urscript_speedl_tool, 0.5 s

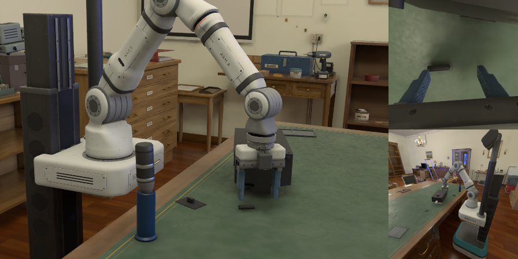R 167 422 1091, 0 100 0, 99 0 17, 74. Base. Camera 461, 1 24 97, 100 -3 0

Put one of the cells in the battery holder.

speedl(in_tool([-0.003, -0.040, 0.022, 0.00, 0.00, 0.00]), a=5)
rq_move(133)
set_base([0.000, 0.000, 0.000])
